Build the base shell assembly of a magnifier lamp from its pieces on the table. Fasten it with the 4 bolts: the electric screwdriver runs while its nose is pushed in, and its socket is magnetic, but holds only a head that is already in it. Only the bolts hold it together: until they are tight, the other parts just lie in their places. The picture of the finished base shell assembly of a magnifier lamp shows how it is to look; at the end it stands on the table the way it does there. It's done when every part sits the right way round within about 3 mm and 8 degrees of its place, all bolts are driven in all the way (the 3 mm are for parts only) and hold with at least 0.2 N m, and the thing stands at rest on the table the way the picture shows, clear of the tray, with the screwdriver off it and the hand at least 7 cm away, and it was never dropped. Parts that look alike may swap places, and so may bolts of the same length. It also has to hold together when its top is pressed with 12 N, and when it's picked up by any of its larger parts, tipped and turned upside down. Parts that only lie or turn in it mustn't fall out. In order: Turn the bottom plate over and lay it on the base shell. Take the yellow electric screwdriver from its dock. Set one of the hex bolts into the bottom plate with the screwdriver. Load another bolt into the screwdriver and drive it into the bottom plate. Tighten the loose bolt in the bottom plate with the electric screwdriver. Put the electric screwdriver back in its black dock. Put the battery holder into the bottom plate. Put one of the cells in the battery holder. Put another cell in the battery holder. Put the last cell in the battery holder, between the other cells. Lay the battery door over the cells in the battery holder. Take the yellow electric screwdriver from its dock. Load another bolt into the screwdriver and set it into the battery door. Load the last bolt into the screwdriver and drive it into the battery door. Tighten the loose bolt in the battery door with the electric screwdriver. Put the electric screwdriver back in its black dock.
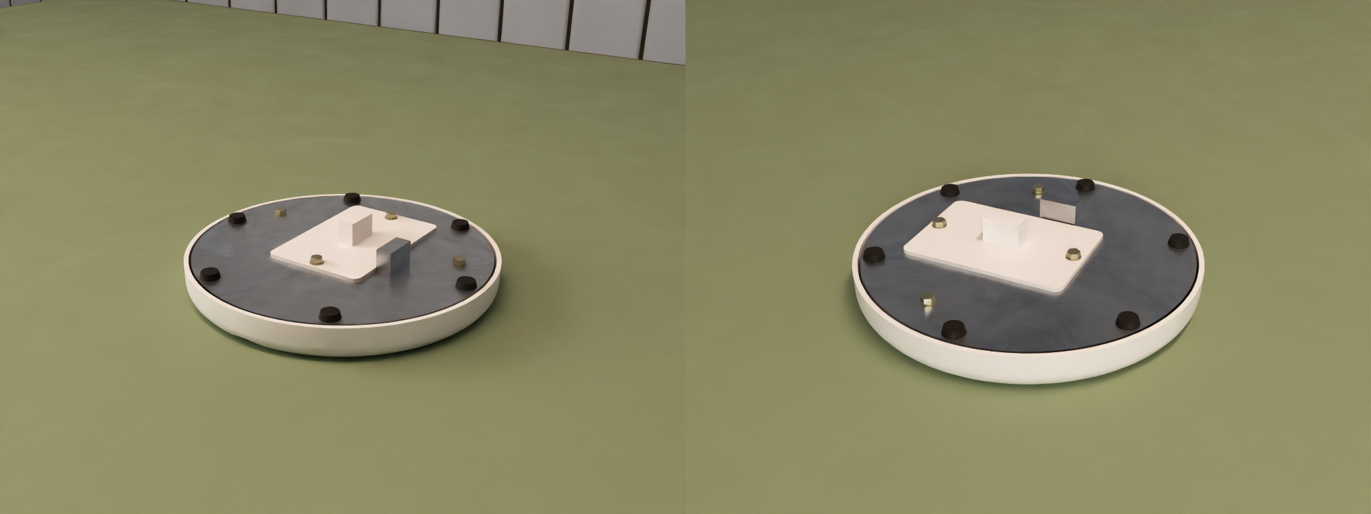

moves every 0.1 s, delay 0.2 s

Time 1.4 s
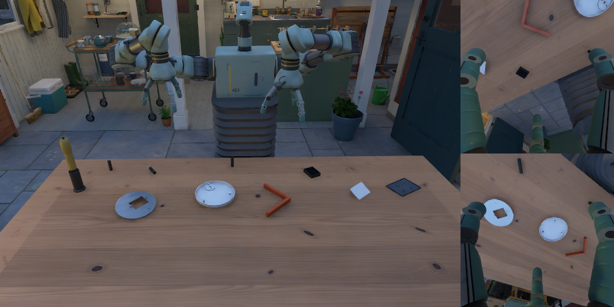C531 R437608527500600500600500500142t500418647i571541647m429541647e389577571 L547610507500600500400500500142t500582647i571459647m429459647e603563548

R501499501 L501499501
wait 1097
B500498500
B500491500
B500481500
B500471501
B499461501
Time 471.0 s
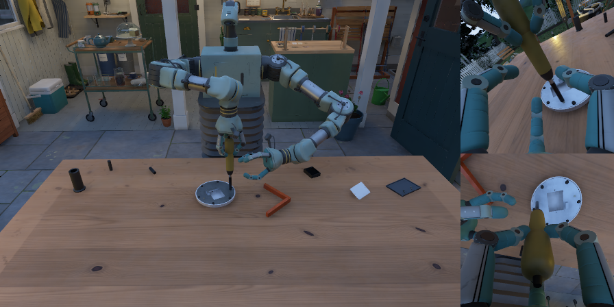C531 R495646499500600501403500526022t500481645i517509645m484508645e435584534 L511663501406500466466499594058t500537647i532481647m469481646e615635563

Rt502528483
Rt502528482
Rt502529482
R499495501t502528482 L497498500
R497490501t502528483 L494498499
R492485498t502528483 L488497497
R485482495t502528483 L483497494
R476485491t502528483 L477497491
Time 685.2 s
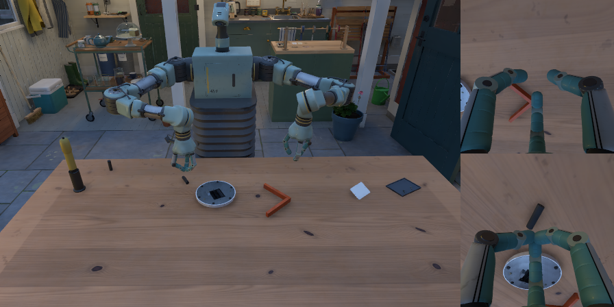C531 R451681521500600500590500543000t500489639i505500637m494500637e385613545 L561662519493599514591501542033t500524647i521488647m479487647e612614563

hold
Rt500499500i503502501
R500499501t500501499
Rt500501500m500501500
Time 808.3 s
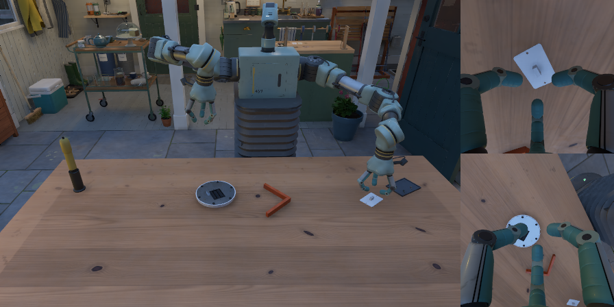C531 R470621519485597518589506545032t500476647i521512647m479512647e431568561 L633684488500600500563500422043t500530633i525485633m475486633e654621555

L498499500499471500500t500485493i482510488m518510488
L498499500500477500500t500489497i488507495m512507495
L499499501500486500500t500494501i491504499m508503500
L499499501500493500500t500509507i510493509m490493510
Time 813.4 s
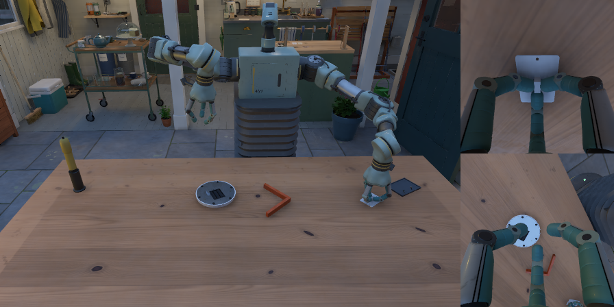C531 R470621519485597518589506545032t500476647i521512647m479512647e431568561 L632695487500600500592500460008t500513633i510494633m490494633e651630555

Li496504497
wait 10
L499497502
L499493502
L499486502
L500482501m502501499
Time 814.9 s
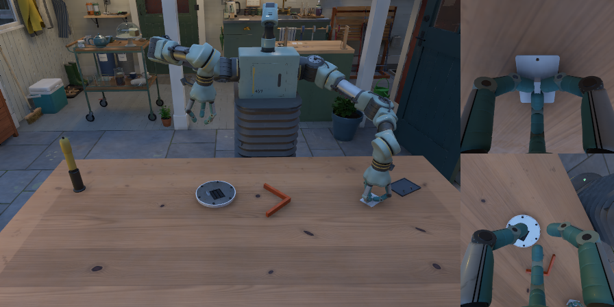C531 R470621518485597518589506545032t500476647i521512647m479512647e431568561 L632695487500600500592500460008t500513633i510494633m490495632e651630555

L500482501i496505496
L501486502
L500492502
hold
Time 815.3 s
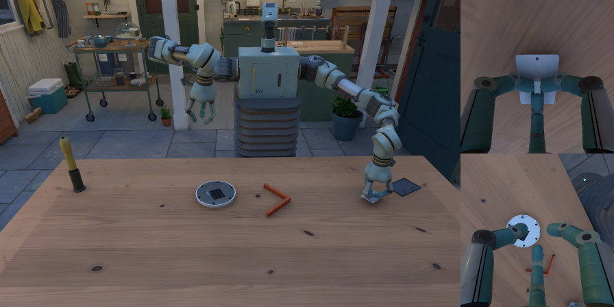C531 R470621519485597518589506545032t500476647i521512647m479512647e431568561 L632690487500600500592500460007t500513633i510494633m491495632e652627555

hold
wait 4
Lm501500500
hold
hold
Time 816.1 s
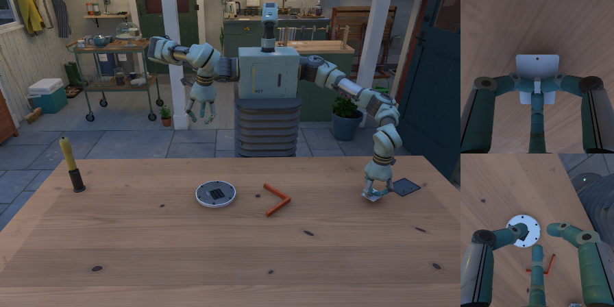C531 R470621519485597518589506545032t500476647i521512647m479512647e431568561 L632689488500600500592500460007t500513633i510494633m491495632e653626555

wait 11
L500498501
L500494501
L499488501
L500478501t500496497
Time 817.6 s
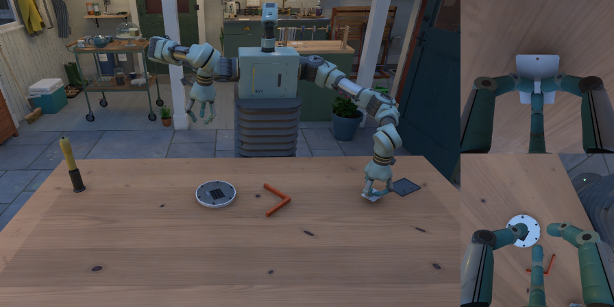C531 R470621519485597518589506545032t500476647i521512647m479512647e431568561 L632689488500600500592500460008t500513633i510494633m491495632e653626555

L500471502m500501500
L501470502
L500475502
L500484502
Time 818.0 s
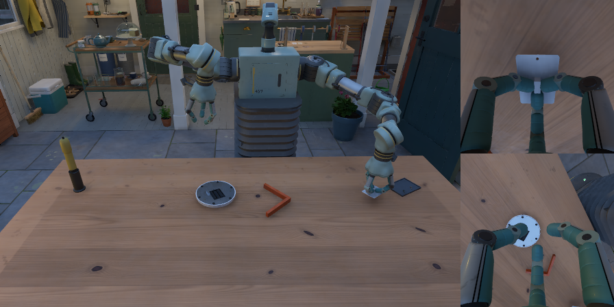C531 R470621518485597518589506545032t500476647i521512647m479512647e431568561 L632684487500600500592500460008t500513633i510494633m491495632e654623555

hold
L500496501
hold
hold
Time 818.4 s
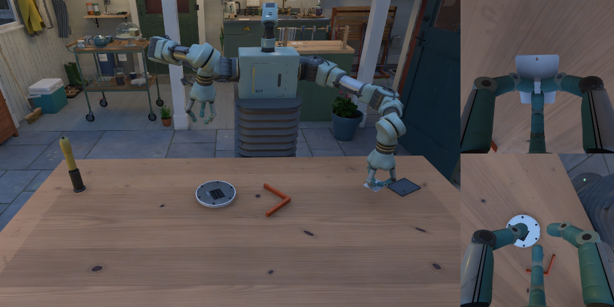C531 R470621519485597518589506545032t500476647i521512647m479512647e431568561 L632678488500600500592500460008t500513633i510494633m490495632e655620555

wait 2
B500498500
B500490500
B500477500
Lm501500500 B501461499
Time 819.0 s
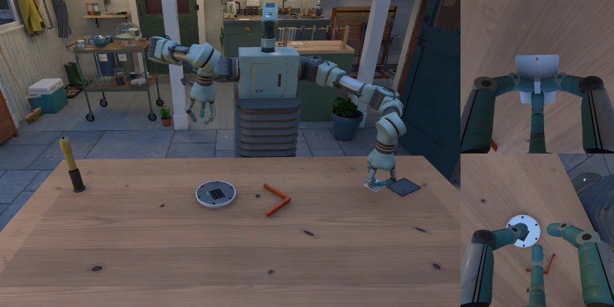C531 R470621519485597518589506545032t500476647i521512647m479512647e431568561 L632678488500600500592500460008t500513633i510494633m490495632e654620554

B501448499
B501439498
B501436498
B501437498
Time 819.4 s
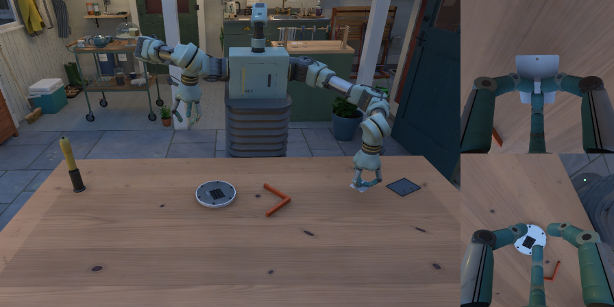C531 R453621518485597518589506545032t500476647i521512647m479512647e417569561 L615677487500600500592500460008t500513633i510494633m490495633e641619554

B501442499
B501450499
B501463499
B500478500
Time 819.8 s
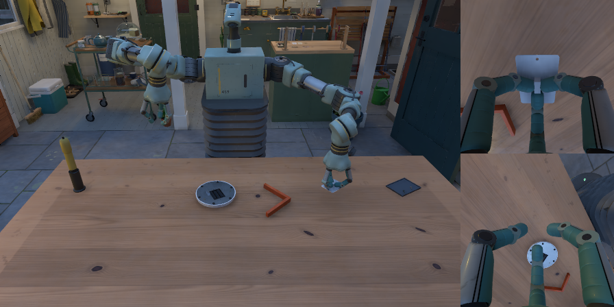C531 R427621518485597518590505544032t500476647i521512647m479512647e392568561 L590677486501600500592500460008t500513633i510494633m490495633e616620553

hold
hold
hold
hold
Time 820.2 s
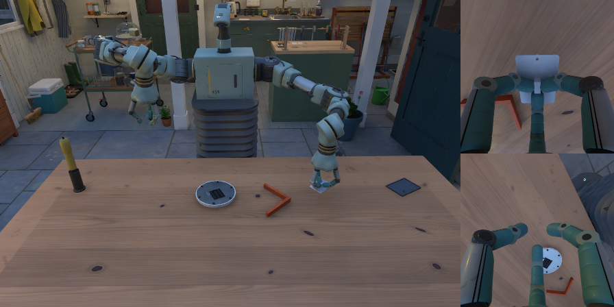C531 R419621518485597518590505544032t500476647i521512647m479512647e382568560 L582677486501600500592500460008t500513633i510494633m490495633e605620553

hold
hold
hold
hold
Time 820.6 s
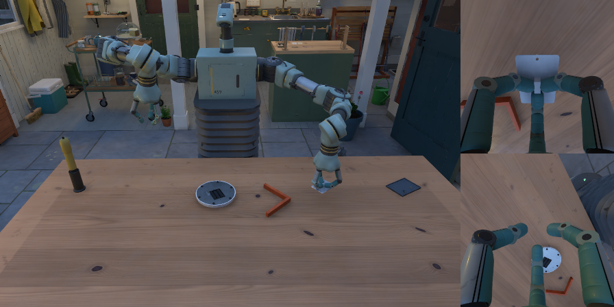C531 R421621518485597518590506544032t500476647i521512647m479512647e382568561 L583678486500600500592500460008t500513633i510494633m490495633e605620553

hold
hold
hold
hold
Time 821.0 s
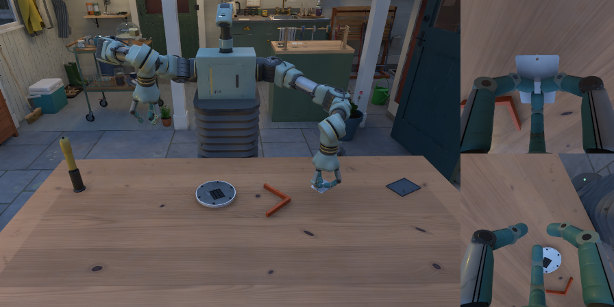C531 R420621518485597518590506544032t500476647i521512647m479512647e382568561 L582677486500600500592500460008t500513633i510494633m490495633e605620553

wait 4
L495498502500502500500
L489498502500506500500
L477498503499512500500
L466498504499518499500
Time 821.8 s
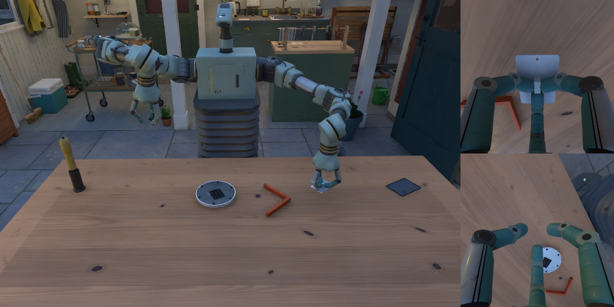C531 R420621518485597518590506544032t500476647i521512647m479512647e382568561 L582677486500600500591500459008t500513633i510494633m490495633e605620553

L452498505499525499500
L441498506499531499500
L434499506499534499500
L432499507499535499500
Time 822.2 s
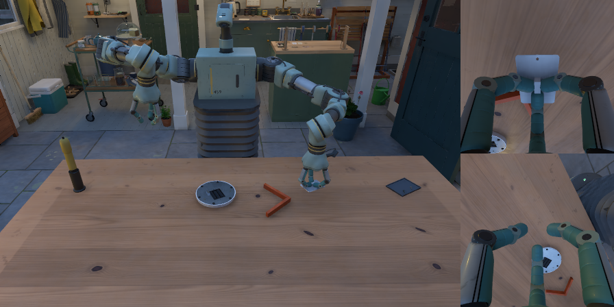C531 R420621518485597518590506544032t500476647i521512647m479512647e382568561 L570677487501600499580499440008t500513633i510494633m490495633e603619551

L431499509499536499500
L430499510499537499500m501501499
L429499510499538499500
L429499509499538498500
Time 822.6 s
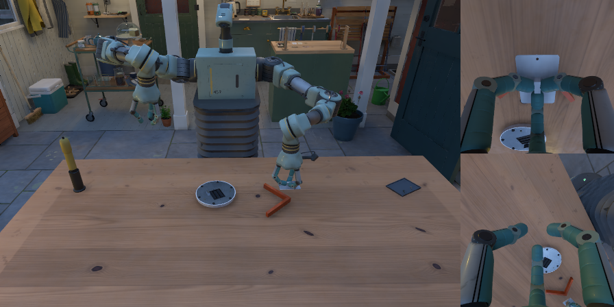C531 R420621518485597518590506544032t500476647i521512647m479512647e382568561 L548677489502600498550497413008t500513632i510494633m490495633e594619545

L430498507499537498500
L431498506499536498500
L432499507499536498500m501500500
L431499508499536498500e444498485
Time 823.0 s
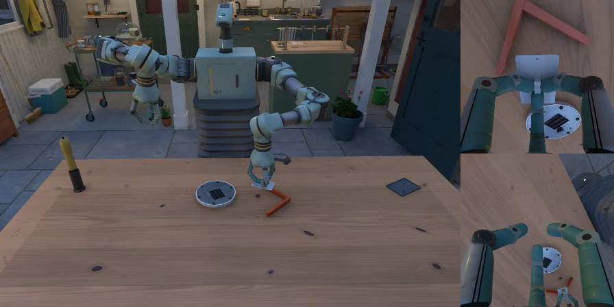C531 R420621518485597518590506544032t500476647i521512647m479512647e382568561 L524677491503600496508496400008t500513632i510494633m490495632e580617538

L434500509499535498500
L439502509499533498500
L447506508499527498500
L455511507499522498500
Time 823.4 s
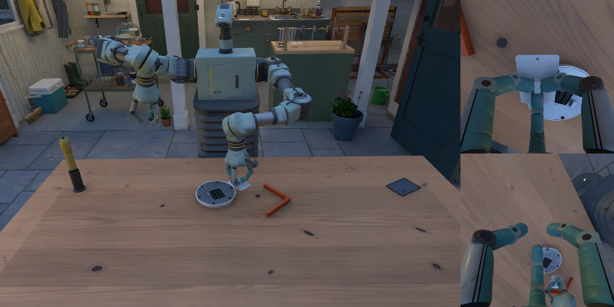C531 R420621518485597518590505544032t500476647i521512647m479512647e382569561 L501678493503600494467495406008t500512632i510494633m490495633e563616532

L467517506500514499500
L477520505500508500500
L488518503
L494514502
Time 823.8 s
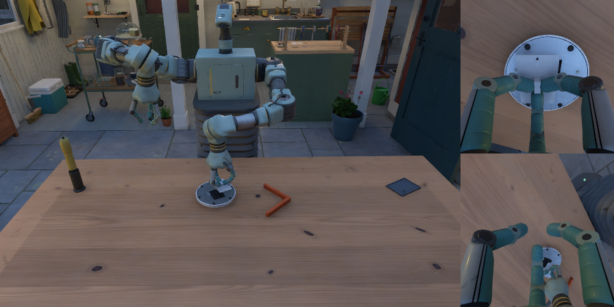C531 R420621518485597518590505544032t500476647i521512647m479512647e382568561 L486682495504600493445496416008t500512632i510494633m490495633e548616531

L498507501
Lt500497498
hold
hold
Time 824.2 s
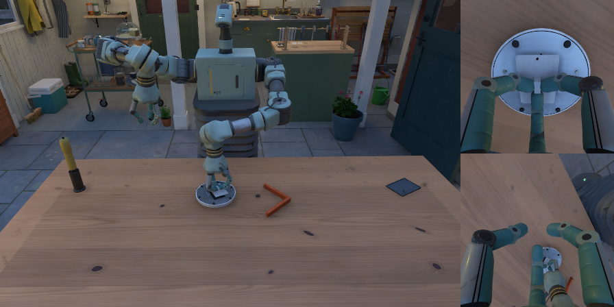C531 R420621518485597518590505544032t500476647i521512647m479512647e382568561 L484687495504600493444496417008t500512632i510494633m490495633e544620531

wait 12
Lm501501499
hold
hold
hold
